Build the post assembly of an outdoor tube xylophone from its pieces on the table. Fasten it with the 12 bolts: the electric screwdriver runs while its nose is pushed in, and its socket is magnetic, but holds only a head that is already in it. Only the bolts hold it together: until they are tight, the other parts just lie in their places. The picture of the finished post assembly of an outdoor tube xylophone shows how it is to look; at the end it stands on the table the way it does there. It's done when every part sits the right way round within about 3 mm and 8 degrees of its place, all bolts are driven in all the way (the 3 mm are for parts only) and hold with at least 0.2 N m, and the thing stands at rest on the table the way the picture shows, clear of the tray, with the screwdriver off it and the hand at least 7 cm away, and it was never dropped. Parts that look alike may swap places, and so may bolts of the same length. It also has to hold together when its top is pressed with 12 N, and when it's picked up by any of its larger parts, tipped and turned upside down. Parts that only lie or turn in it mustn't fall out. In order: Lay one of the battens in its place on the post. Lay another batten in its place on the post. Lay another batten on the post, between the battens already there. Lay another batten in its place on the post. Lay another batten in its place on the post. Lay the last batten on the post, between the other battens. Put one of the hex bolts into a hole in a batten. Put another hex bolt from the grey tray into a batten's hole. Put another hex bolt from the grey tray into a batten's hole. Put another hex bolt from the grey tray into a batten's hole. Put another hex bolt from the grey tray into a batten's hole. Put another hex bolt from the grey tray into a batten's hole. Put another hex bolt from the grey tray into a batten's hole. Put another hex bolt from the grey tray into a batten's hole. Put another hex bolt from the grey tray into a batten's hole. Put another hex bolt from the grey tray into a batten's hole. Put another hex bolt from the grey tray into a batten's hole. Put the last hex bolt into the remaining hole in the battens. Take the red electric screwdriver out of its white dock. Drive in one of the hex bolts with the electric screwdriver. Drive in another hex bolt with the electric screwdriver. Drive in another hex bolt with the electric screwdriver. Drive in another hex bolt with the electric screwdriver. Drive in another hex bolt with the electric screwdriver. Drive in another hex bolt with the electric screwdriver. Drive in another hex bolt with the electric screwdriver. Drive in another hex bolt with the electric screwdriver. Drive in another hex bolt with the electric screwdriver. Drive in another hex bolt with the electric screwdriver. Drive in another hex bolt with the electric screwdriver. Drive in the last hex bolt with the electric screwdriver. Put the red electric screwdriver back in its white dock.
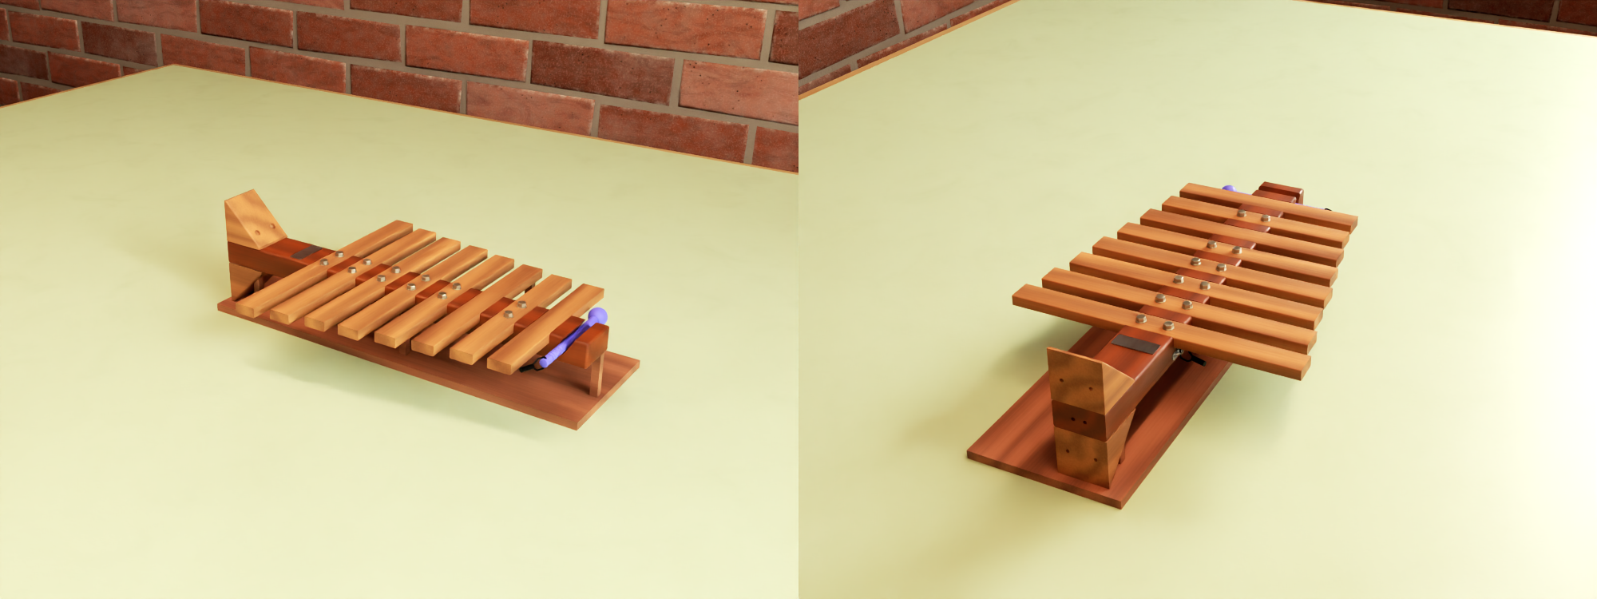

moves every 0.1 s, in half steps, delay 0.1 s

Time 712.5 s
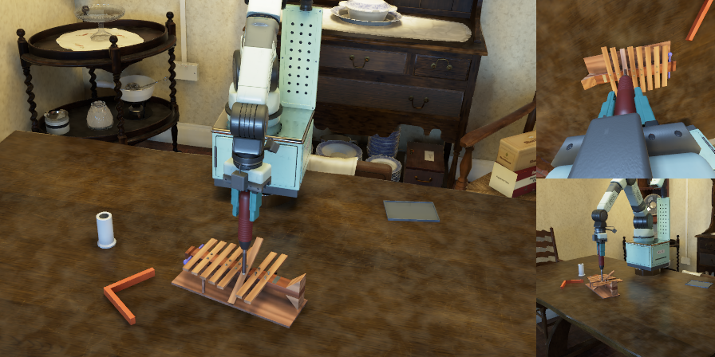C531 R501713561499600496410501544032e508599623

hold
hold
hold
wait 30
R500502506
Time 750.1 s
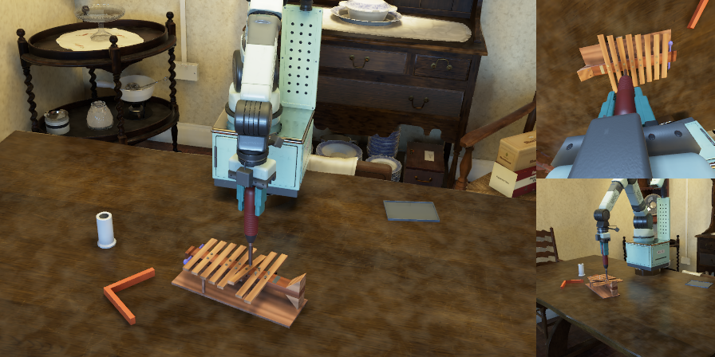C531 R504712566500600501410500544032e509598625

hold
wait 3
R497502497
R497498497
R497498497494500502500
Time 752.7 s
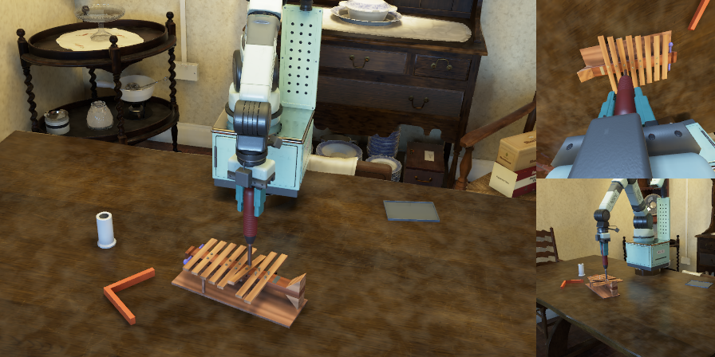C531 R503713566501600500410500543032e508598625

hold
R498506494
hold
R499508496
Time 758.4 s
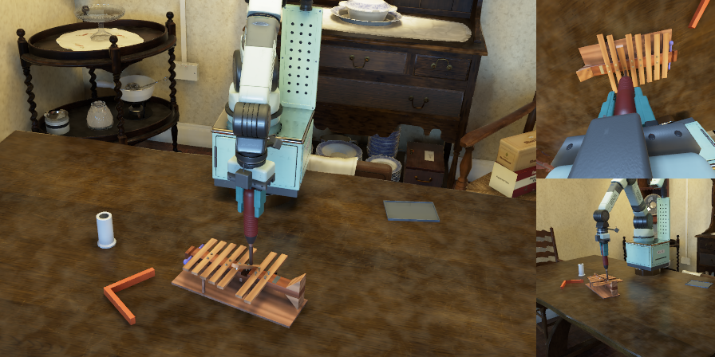C531 R503713566501600502410500544032e508599624

hold
R500506500
R501506502
R501506502
R500506500
hold
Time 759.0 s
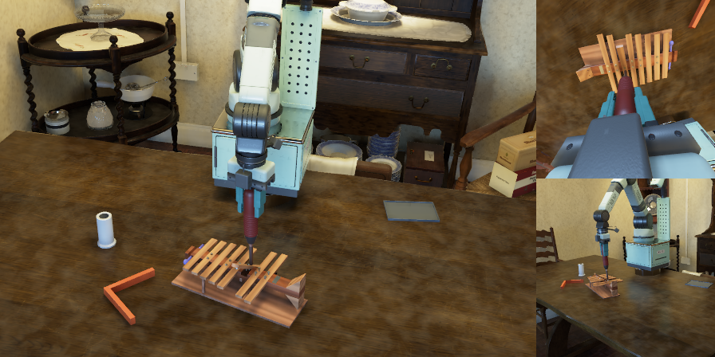C531 R503714566501600502410500544032e508599624

R500506500
R503508501
hold
hold
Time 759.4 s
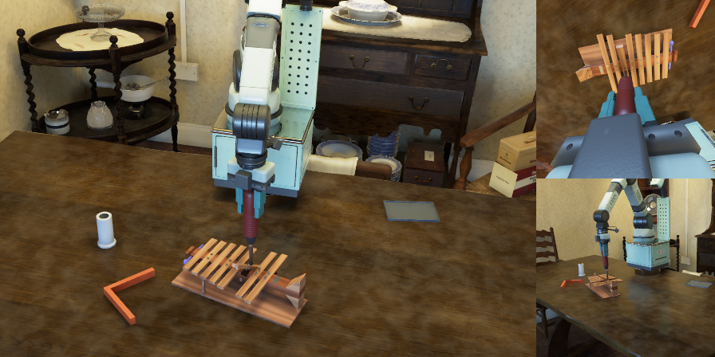C531 R503714566501600502410500544032e508599624

R500508500
hold
R501510502
hold
hold
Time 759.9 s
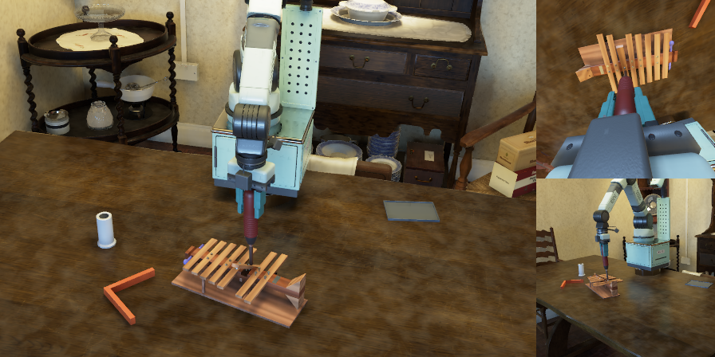C531 R503714566501600502410500544032e508599623

R501512502
hold
R500498500
hold
hold
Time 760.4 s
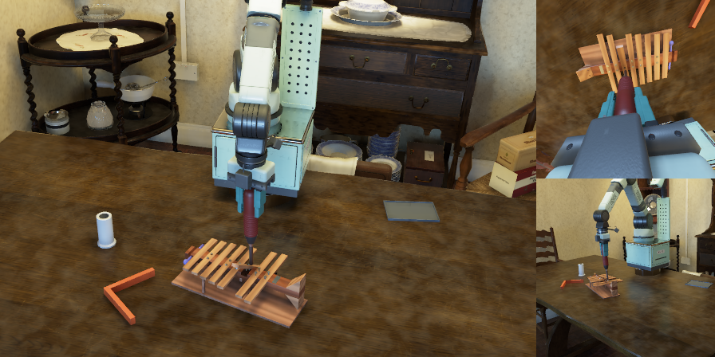C531 R503713566501600502410500544032e508599624

hold
hold
hold
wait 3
R501504502
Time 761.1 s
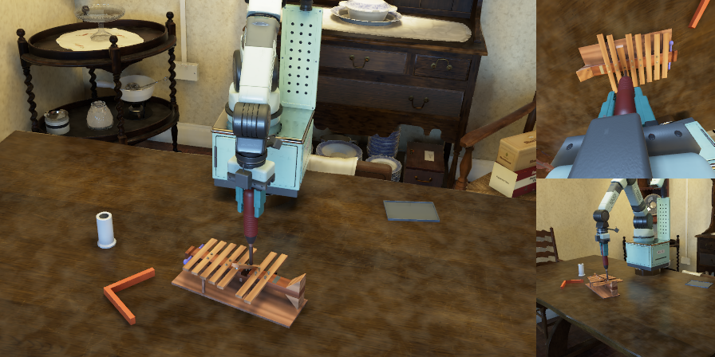C531 R503713566501600502410500544032e508599624

hold
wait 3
R500506500
hold
R500506500
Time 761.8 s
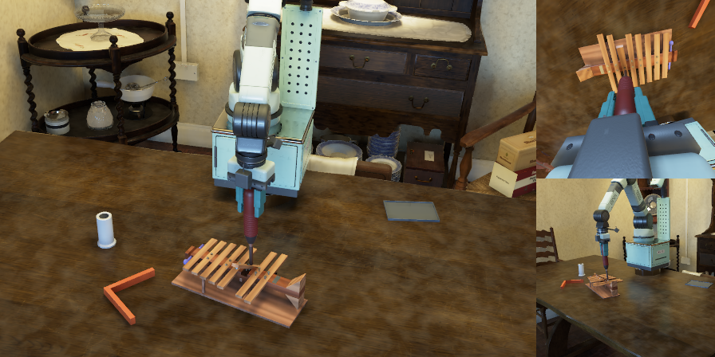C531 R503714566501600502410500544032e508599624

hold
R501508502
hold
R500508500
hold
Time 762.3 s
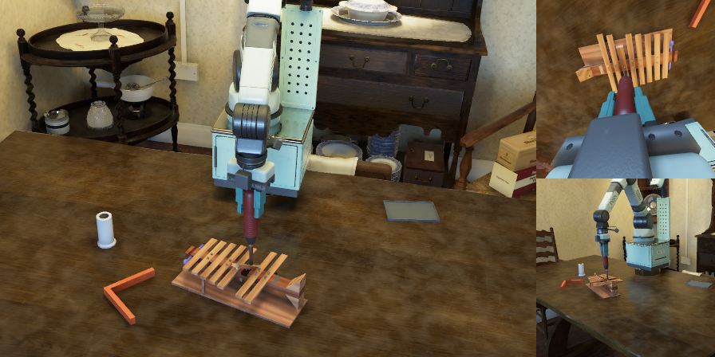C531 R503714566501600502410501544032e508599624

R501508502
R501508502
R501510502
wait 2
R501512502
hold
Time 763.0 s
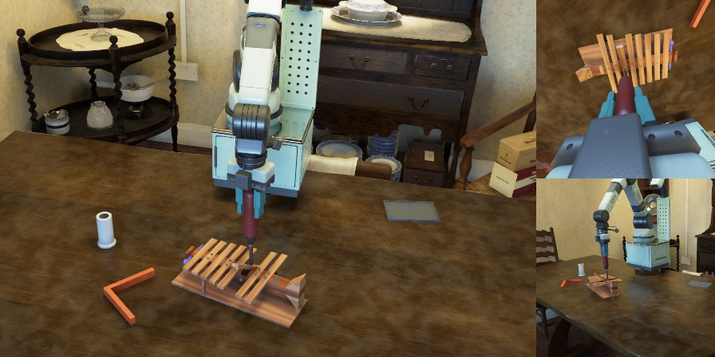C531 R503714566501600502410501544032e508599624

R500498500500500500500
R501498502
hold
hold
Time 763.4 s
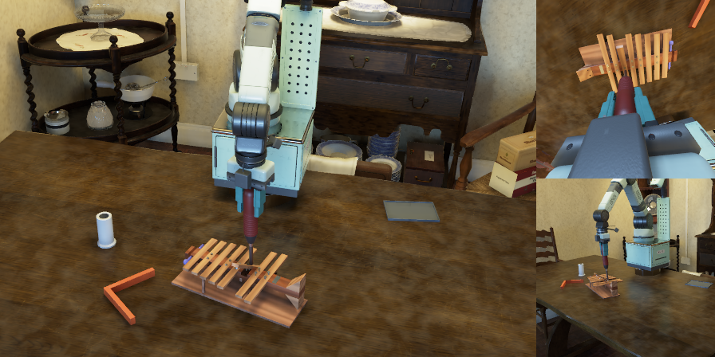C531 R503713566502600502410501544032e508599624

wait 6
R501504502
R501506502
hold
hold
R501506502
hold
hold
R503506501
R502508499
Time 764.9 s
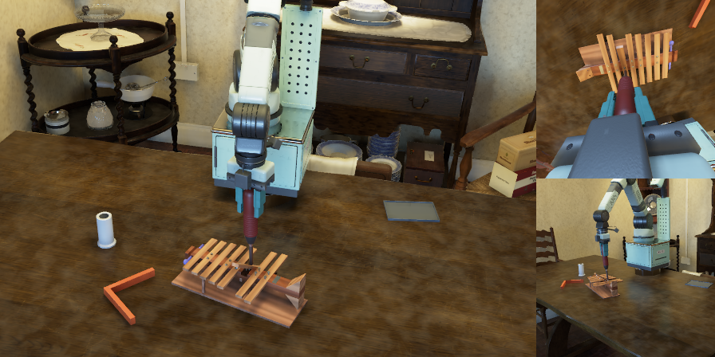C531 R503714566502600502410501544032e508599624

hold
R500508500
R501508502498500501500
R501510502
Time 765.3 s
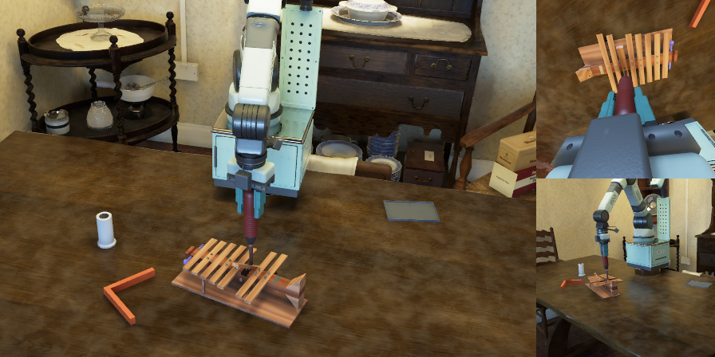C531 R503714566502600502410500544032e508599623

hold
R500512500
hold
R500498500500500500500
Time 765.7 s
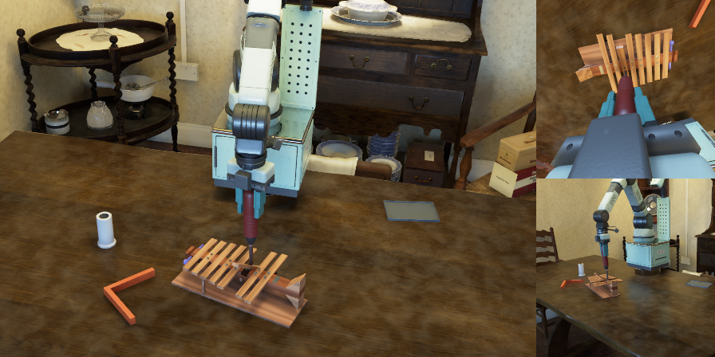C531 R503714566502600502410501544032e508599623

hold
hold
hold
hold
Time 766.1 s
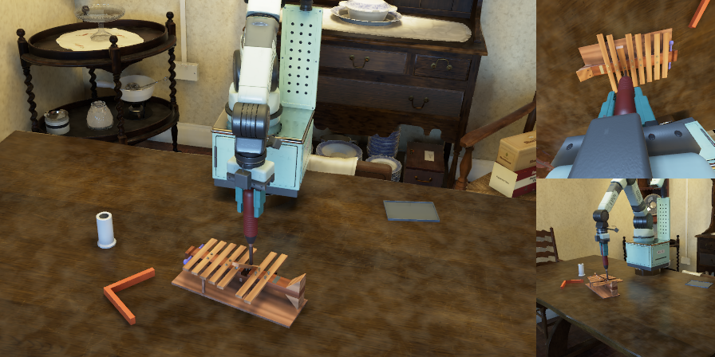C531 R503713566502600502410501544032e508599624

hold
hold
hold
hold
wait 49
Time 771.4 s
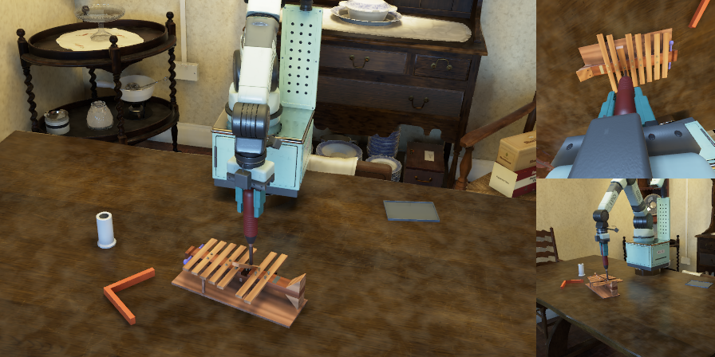C531 R503713566502600502410501544032e508599624

hold
hold
hold
hold
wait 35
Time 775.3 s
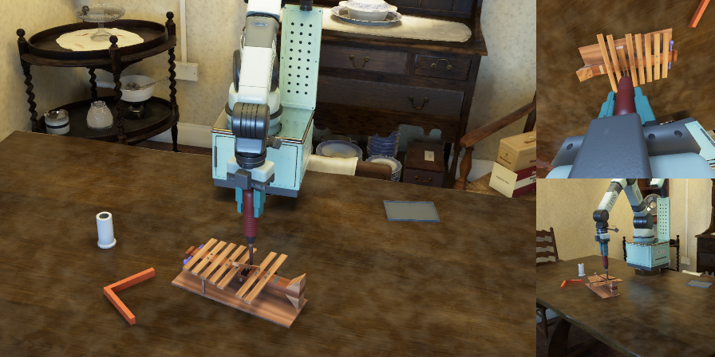C531 R503713566502600502410501544032e508599624

hold
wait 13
R501502502499500503500
hold
R500500500
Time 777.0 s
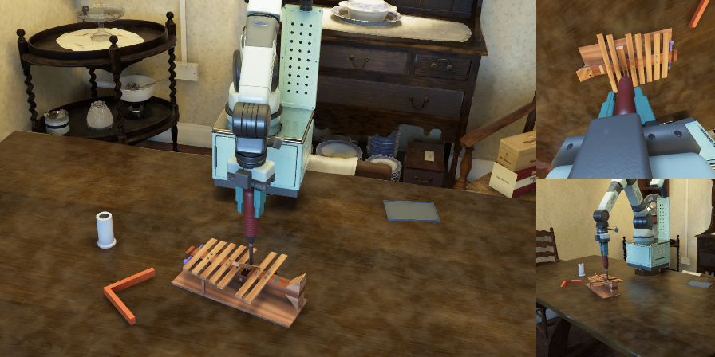C531 R503713566501600502410500544032e508599624

R500500500
R500498500
hold
R500498500
hold
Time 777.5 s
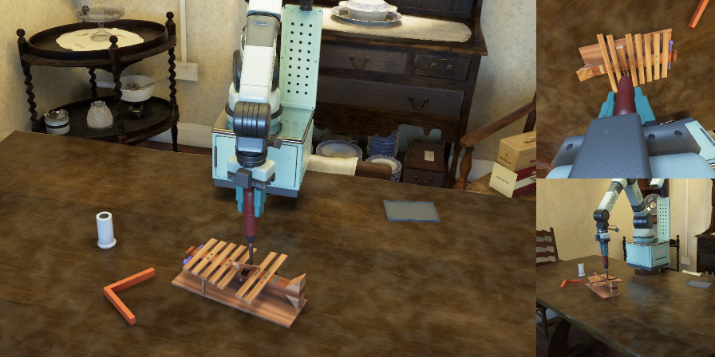C531 R503713566501600502410500544032e508599624

R500496500
hold
hold
R499496498
hold
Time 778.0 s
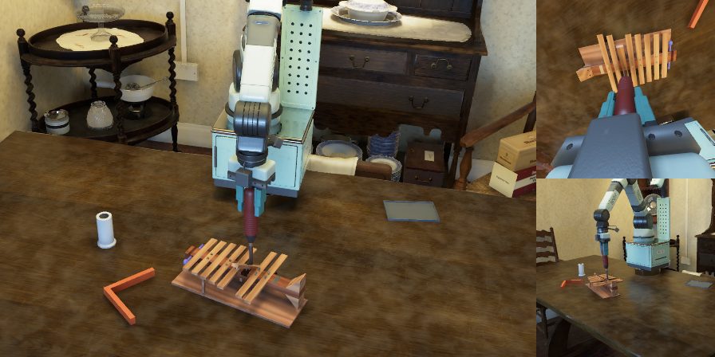C531 R503713566501600501410500544032e508598624

hold
R499498498
hold
hold
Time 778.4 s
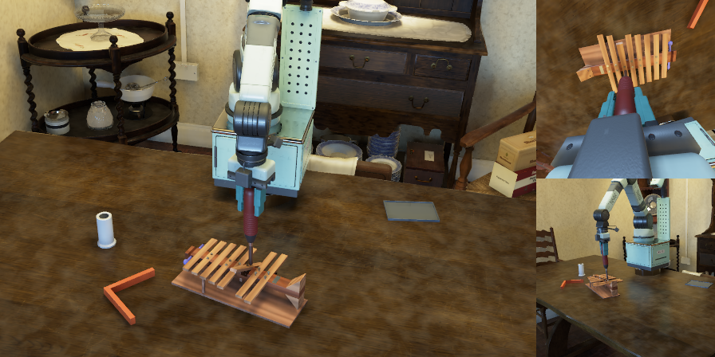C531 R503713566501600502410500544032e508598624

hold
hold
hold
hold
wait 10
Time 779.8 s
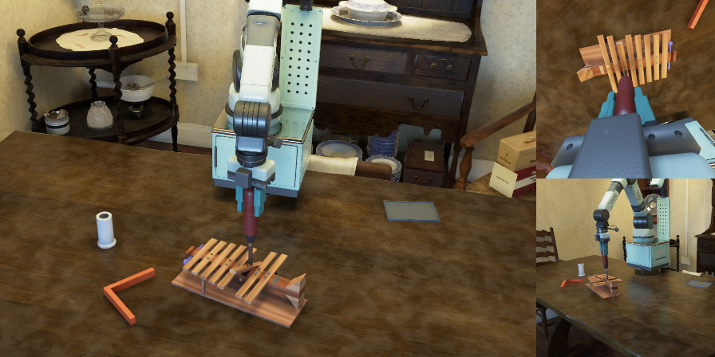C531 R503713566501600502410500544032e508599624

hold
hold
hold
hold
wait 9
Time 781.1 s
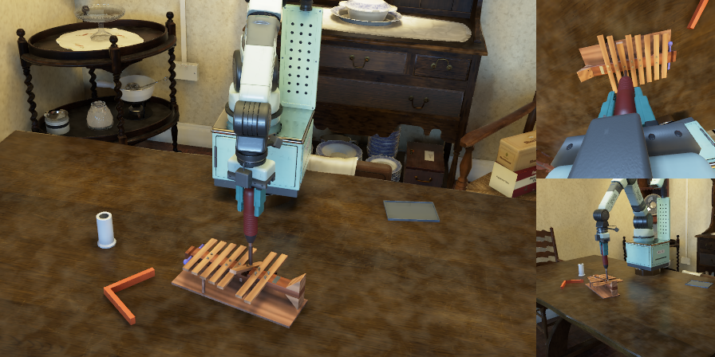C531 R503713566501600502410500544032e508599624

hold
hold
hold
hold
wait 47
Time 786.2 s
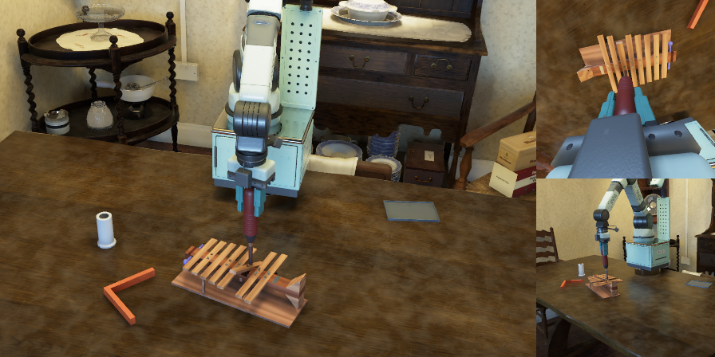C531 R503713566501600502410500544032e508599624

hold
R498498501
R497498499498500501500
hold
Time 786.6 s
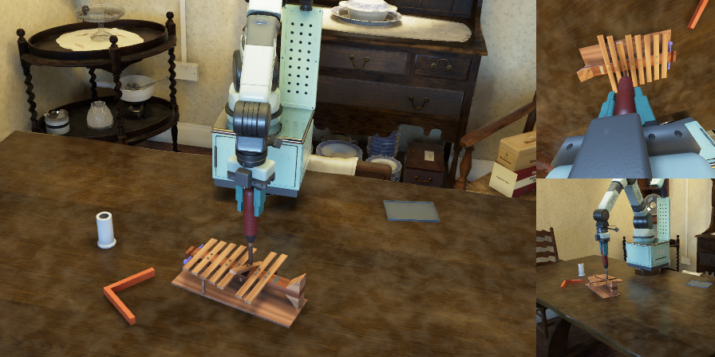C531 R503713566501600501410500544032e508598624

R500498500
R500496500
R500496500498500501500
hold
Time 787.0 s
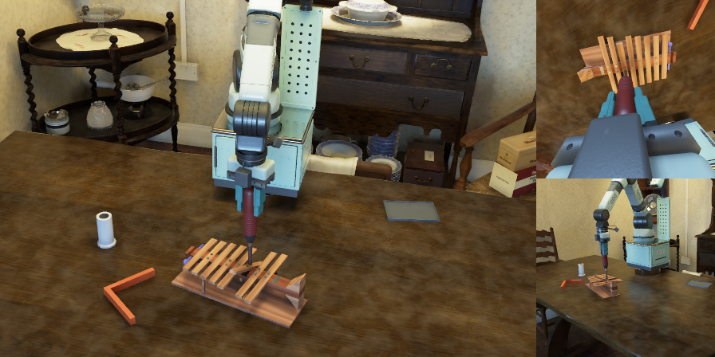C531 R503712565500600501410500544032e508598625

R500498500498500501500
hold
hold
R499500498498500501500
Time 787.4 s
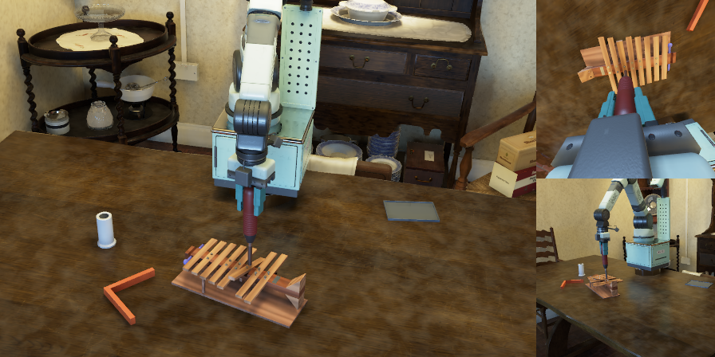C531 R503712565500600500410500544032e508598625

hold
hold
R499498498496500501500
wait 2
R500500500
R500500500496500501500
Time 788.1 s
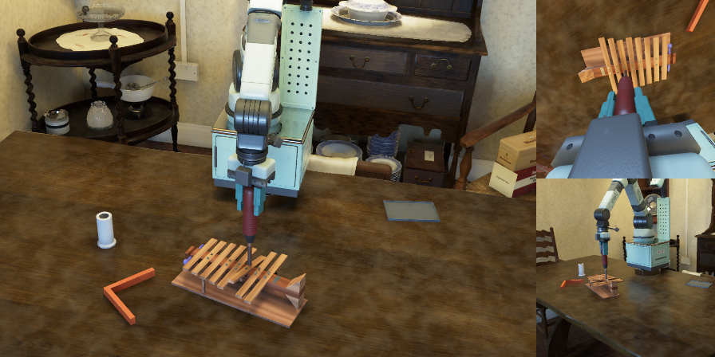C531 R503712565500600499410500544032e509598625

hold
hold
hold
hold
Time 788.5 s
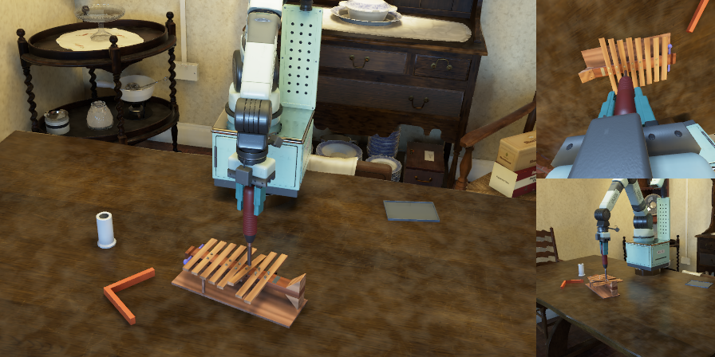C531 R503712565500600498410501544032e509597626

hold
hold
hold
hold
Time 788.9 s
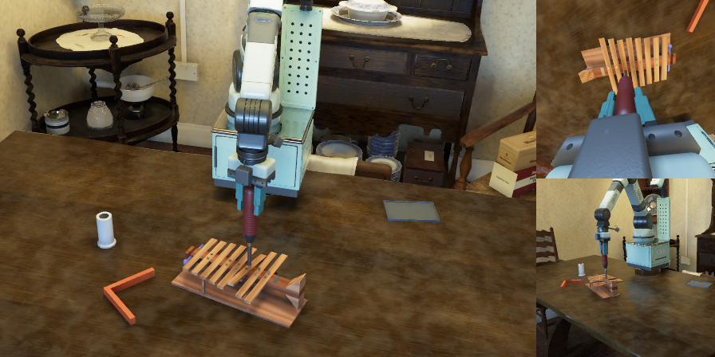C531 R503712565499600498410500544032e509597626

hold
hold
hold
hold
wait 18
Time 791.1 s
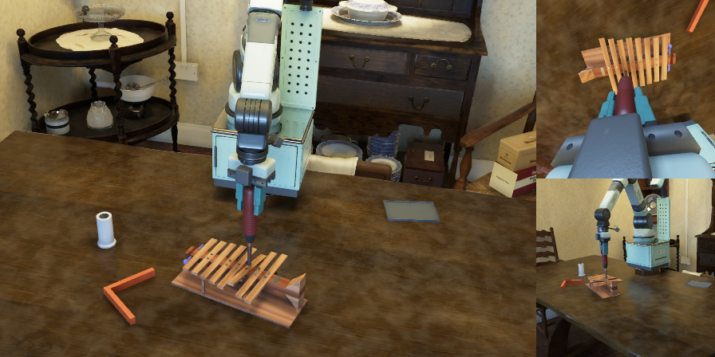C531 R503712565499600498410501544032e509597626

hold
hold
hold
hold
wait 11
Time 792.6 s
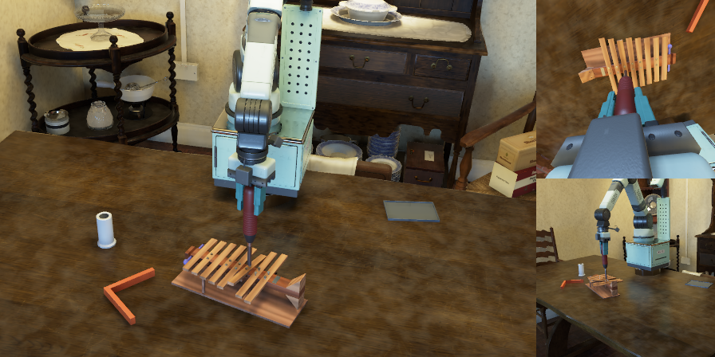C531 R503712565499600498410501544032e509597626

hold
hold
hold
hold
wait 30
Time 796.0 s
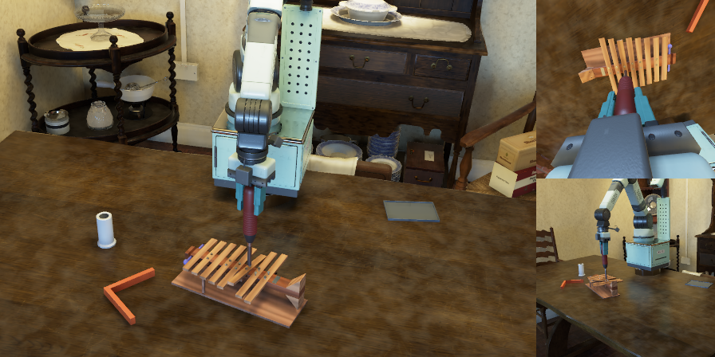C531 R503712565499600498410501544032e509597626

hold
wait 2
R499500498
hold
R499498498
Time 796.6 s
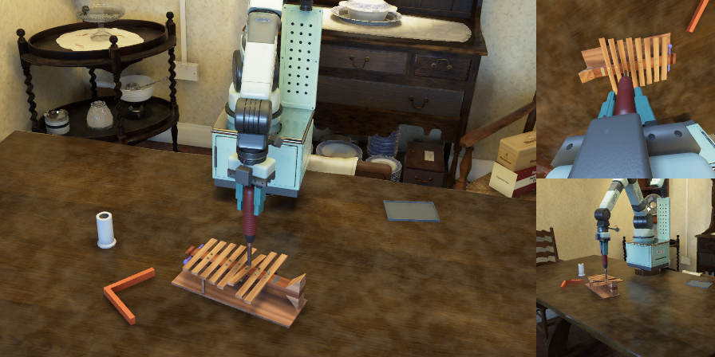C531 R503712565499600498410500544032e509597626

hold
R499498498
hold
R500496500
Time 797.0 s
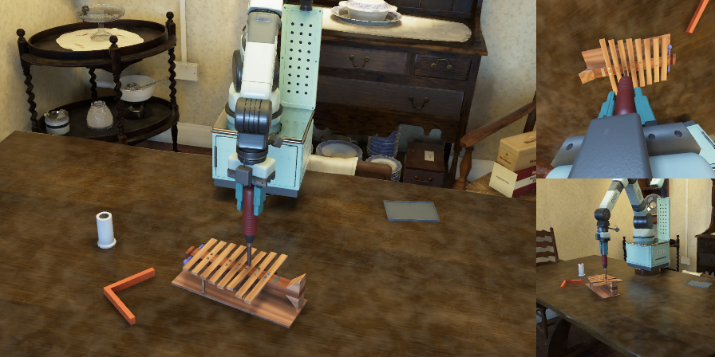C531 R503712565499600497410500544032e509597626

R499496498
hold
R499498498
hold
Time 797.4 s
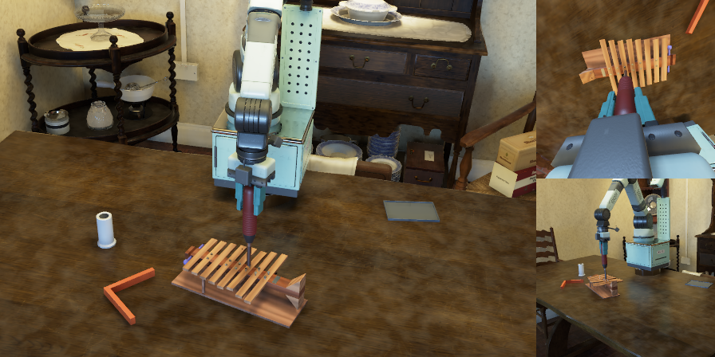C531 R503712565499600497410501544032e509597626

R499498498
hold
R499496498
hold
R499496498
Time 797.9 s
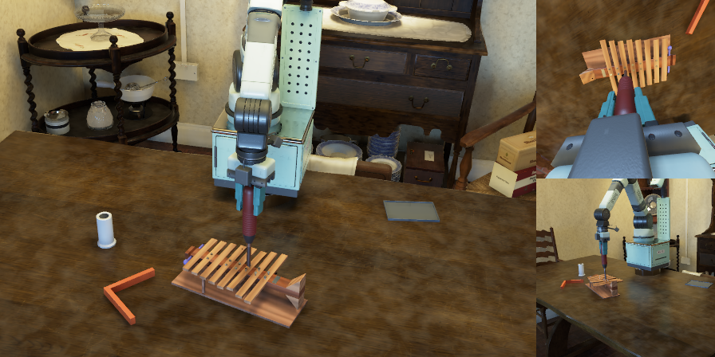C531 R503711564499600497410501544032e509597626

R500494500
R498494501
R495494504
R492496507
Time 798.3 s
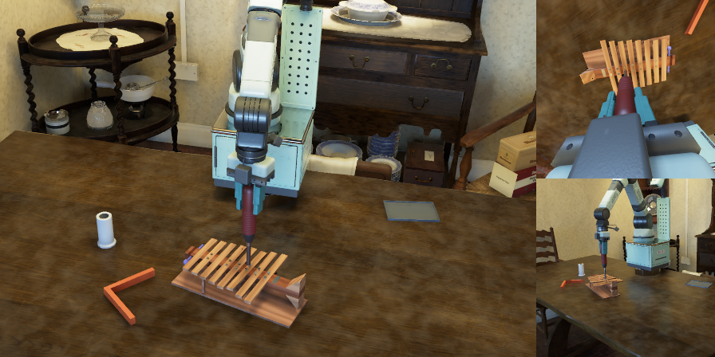C531 R502711564499600497410501544032e509597626

R489498510
R489498510
R494498506
hold
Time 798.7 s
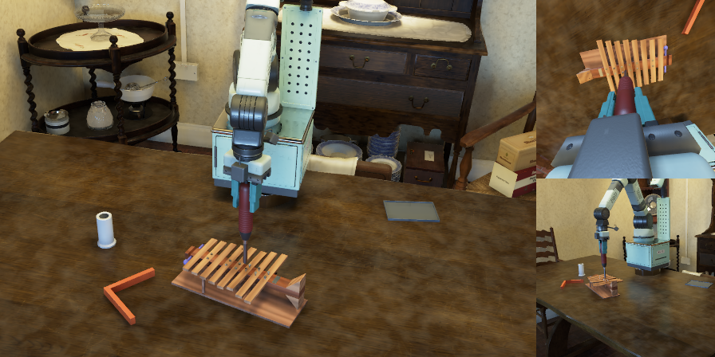C531 R500711566499600497410501544032e508596627

hold
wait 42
R508498504
R515498507
R520500508
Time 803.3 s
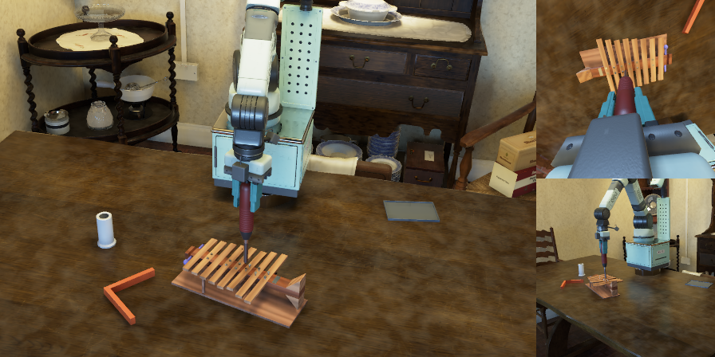C531 R501711567499600497410501544032e508596628

R518502509
R512506504
R504506501
R500504500
